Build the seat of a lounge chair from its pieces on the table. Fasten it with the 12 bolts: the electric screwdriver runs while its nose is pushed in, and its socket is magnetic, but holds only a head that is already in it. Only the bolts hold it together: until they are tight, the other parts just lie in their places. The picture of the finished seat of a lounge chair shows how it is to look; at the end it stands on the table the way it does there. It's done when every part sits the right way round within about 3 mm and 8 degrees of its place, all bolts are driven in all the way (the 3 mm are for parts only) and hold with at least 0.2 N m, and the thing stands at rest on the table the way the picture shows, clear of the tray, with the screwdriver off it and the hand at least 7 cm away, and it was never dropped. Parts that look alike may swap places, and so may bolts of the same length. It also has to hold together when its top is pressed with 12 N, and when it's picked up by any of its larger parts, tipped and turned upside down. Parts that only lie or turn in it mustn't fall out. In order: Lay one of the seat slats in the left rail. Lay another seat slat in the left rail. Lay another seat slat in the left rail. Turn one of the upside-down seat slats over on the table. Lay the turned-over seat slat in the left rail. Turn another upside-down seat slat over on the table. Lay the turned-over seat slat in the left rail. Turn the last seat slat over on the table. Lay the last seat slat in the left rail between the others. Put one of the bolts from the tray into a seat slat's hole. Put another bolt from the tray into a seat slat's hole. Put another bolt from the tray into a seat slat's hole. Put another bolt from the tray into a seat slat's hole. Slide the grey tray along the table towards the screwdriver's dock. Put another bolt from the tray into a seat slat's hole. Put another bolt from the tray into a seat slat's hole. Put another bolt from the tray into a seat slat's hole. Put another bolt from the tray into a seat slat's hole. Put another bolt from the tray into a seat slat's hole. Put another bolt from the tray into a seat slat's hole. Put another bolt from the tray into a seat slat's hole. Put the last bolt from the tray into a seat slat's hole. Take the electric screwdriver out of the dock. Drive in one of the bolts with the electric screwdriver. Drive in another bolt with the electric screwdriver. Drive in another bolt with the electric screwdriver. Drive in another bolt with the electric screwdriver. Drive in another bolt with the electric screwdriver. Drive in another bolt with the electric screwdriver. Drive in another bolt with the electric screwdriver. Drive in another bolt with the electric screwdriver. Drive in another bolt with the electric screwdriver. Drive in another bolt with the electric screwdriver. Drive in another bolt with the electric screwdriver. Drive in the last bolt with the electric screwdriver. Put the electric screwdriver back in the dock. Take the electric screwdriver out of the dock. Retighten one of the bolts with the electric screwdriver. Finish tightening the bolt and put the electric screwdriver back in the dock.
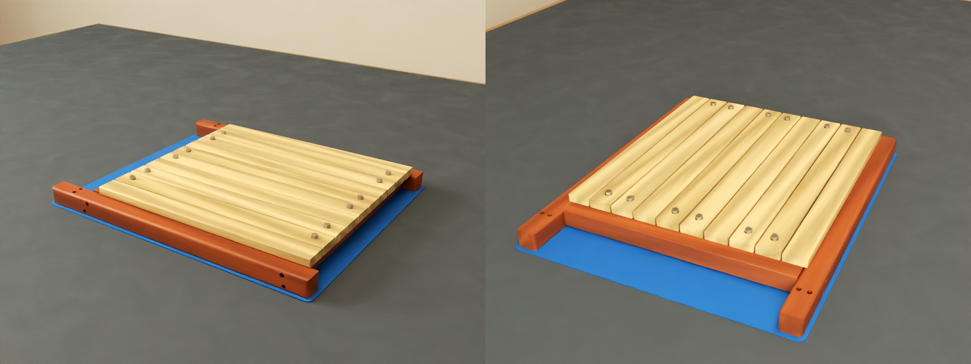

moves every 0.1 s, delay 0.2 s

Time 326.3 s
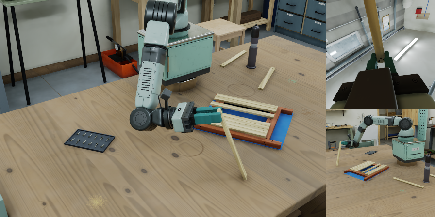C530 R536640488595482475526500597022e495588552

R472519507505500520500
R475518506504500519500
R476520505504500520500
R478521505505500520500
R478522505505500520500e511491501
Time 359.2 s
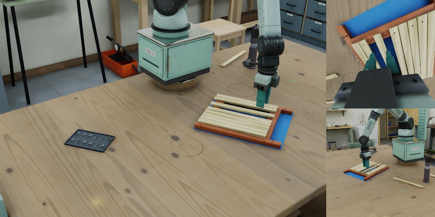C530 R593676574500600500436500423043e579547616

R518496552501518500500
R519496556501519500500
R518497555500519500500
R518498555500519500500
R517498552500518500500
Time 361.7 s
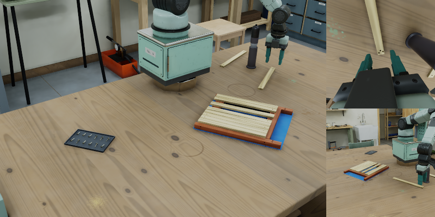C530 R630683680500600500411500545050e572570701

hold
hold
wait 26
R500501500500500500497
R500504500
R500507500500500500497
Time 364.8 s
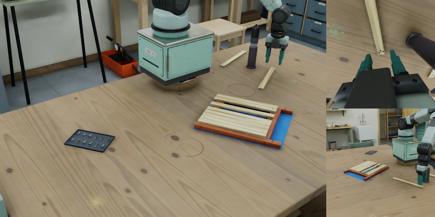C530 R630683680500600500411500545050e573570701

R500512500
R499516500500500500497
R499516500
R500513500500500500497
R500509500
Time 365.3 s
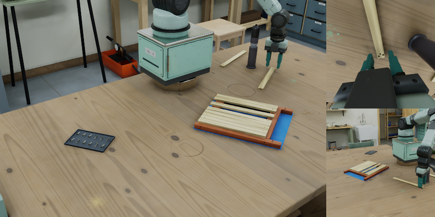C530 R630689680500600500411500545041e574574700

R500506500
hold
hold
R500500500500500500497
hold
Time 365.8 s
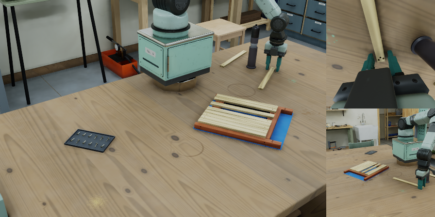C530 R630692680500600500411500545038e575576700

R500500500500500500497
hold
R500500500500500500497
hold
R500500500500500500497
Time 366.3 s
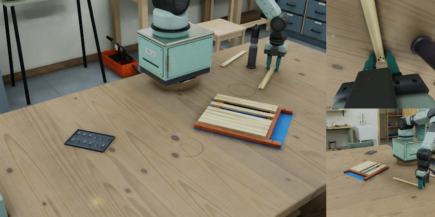C530 R630692680500600500411500545028e575576700

hold
R500500500500500500497
hold
R500500500500500500497
hold
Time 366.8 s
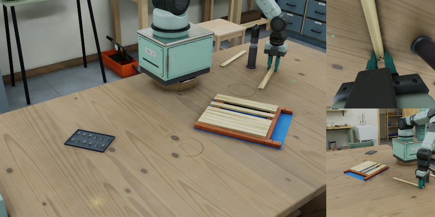C530 R630692680500600500411500545022e575576700

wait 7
R500497500
R501494500501500499500
R503486500503500498500
R505478499506500497500e500479491
R508469498511500495500
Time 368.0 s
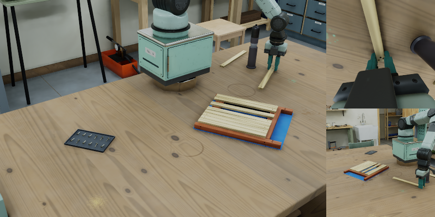C530 R630690680501600501411500545021e575573699

R511463498515500493500
R514459497517500492500
R514460498517500492500e504464464
R514461497518500492500
R513463498518500492500
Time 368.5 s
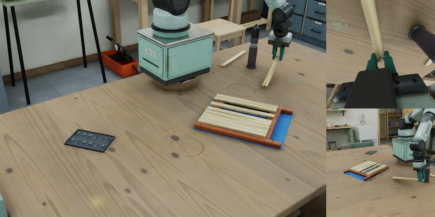C530 R635675679510597520411500545021e576558688

R513465496518500492500e502480467
R514465497518500491500
R513466497518500491500
R514467498518500491500
R514469497519500491500
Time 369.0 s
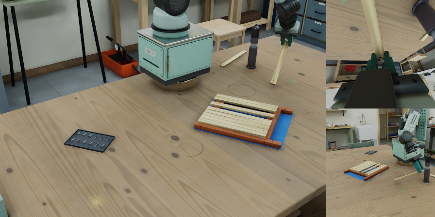C530 R643654678526582551411500545021e578544667

R513472498519500492500e507500476
R513474497519500491500
R513477498518500491500
R514480496518500491500
R514482497518500492500
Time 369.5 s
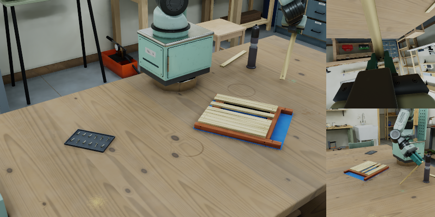C530 R649640677537558572411500545021e580544656

R513484497518500492500
R513486497518500491500
R514490496518500491500e515525482
R513493497518500491500
R513497497519500491500
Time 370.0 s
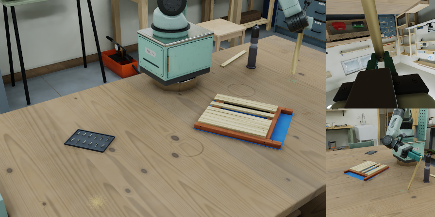C530 R657631675544523587411500546021e587553643

R513500497519500491500
R513505496518500491500
R512508495517500492500
R507512490515500493500
R502514484511500495500e507536488
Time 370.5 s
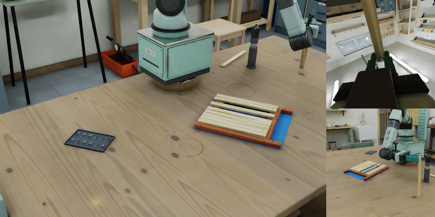C530 R663630673545491589411500545021e593568635

R495516477
R489516472499500501500
R485518468492501504500e495495476
R484520467487501506500
R484520469483500508500
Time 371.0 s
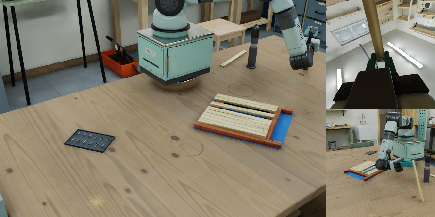C530 R661638662544476586411499545022e595582625

R485520471482499509500
R488519475482499509500
R489520476482500509500
R490520478481500508500
R490521479481500509500e499487511
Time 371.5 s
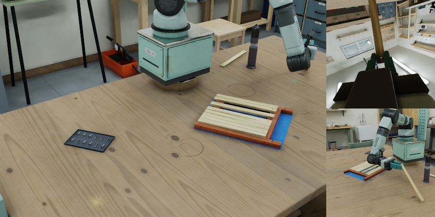C530 R654647649545504589411499545022e593575621

R490522480481500509500
R491522482481500509500
R492522483482500509500
R492522485482500509500
R492522485482500509500
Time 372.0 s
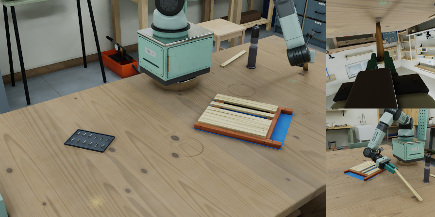C530 R649659637541542581411500546022e592568627

R493523486481500509500e502498523
R494523488481500509500
R495523490481500509500
R495523491482500509500
R496522492482500509500
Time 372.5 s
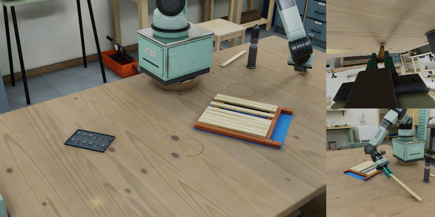C530 R645669631533569565411500546022e593567635

R496522492482500509500
R497521493482500509500e502512532
R498521495481500509500
R499520497481500509500
R498519497482500508500
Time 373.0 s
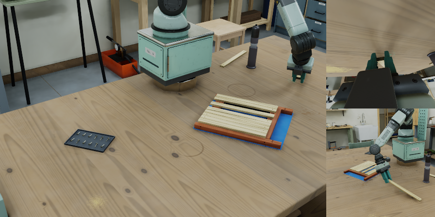C530 R643681626518591537411500546022e594573652

R498517497483500508500
R499513498484500507500
R500510499486500506500
R500508500490500505500
R499505499494500504500
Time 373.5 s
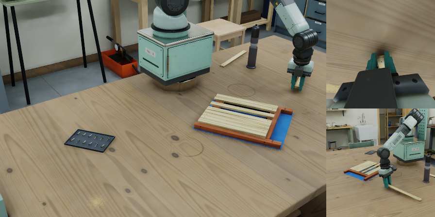C530 R642689624506599511411500546022e594580664

R499502500496500502500
hold
R500501500
hold
hold
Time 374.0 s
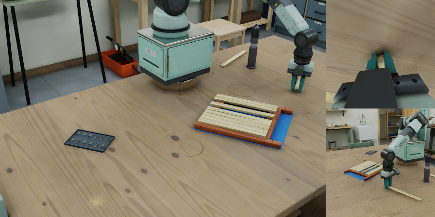C530 R642691625500600500411500546021e593585670

R500500500500500500519
hold
hold
hold
hold
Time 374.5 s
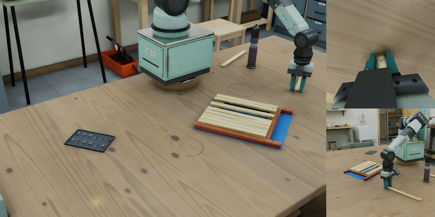C530 R642692624500600500411500546041e593585669

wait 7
R500499500
R500497500
R500494501
R501491503e498496505
R503486508500500500510
R507482514
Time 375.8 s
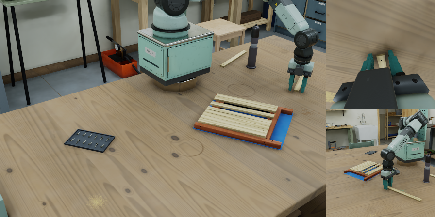C530 R642690624500600500411500546040e593584670

R511480521
R514481527
R516484532
R518488535e494504515
R517494534
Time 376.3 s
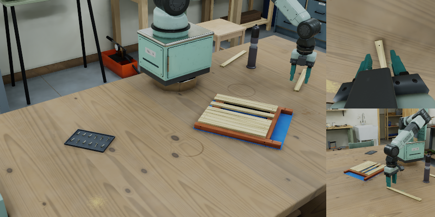C530 R647681634500600500411500546050e590580676

R515500532
R511505524
R508507517
R505507509
R502506504
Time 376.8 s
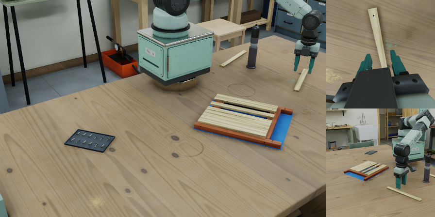C530 R655680649500600499411500546050e589585681

hold
hold
hold
hold
hold
hold
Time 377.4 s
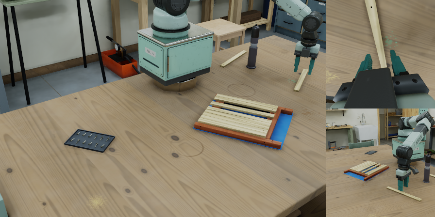C530 R656682651500600500411500546050e589586681

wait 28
R500500500500500500486
R500502500
R500506499
R500511499
R500515499
R500516500
R500515499
R500511500
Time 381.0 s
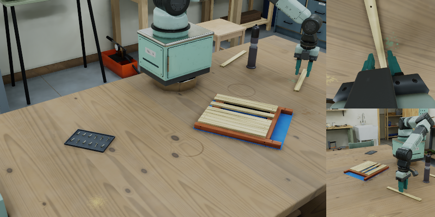C530 R656686651500600500411500545036e590588680

R500507500
R500503501
hold
hold
R500500500500500500464
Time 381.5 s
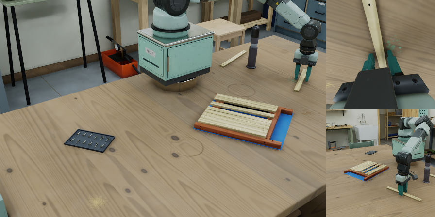C530 R656691651500600499411500546036e591592679

hold
hold
hold
hold
hold
hold
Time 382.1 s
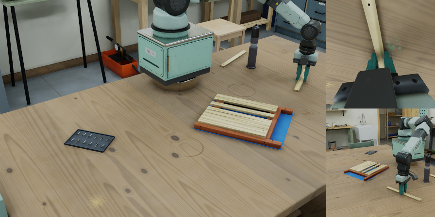C530 R656691651500600499411500546020e591592679

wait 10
R500498500e499501502
R500496500
R498493498500498500500
R495489495500496500500
R490484491500492500500
R484482486500488500500
R478482480500485501500
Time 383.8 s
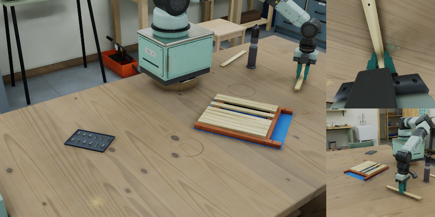C530 R654687650500600500409500542020e590587680

R473484475500483501500e496473498
R469487472500482501500
R467489470500481500500
R466491468500481501500e498474487
R465491467500481501500
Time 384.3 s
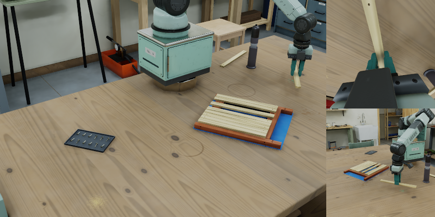C530 R641679638500600500401500514020e587572678

R466493468500481501500e499478482
R465494467501481501500
R464495467501481501500e499480476
R463494466500480500500
R464495467500480500500
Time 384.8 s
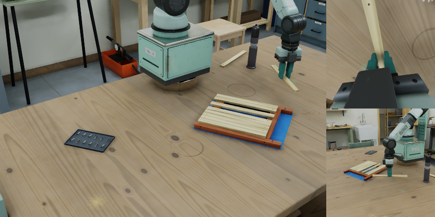C530 R623675621499600501402499480020e587560667

R465496468500481501500e498483470
R465497467500481501500e499487470
R466498468500481500500
R465499466500481500500
R465499467500481500500e496490463
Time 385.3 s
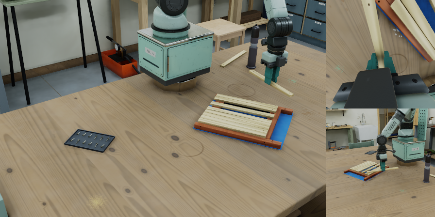C530 R606673607499600501413499451020e586552655

R464501467501481501500
R465503468501481501500
R468506471500481500500
R472507475500481500500e494499464
R478510480500484500500
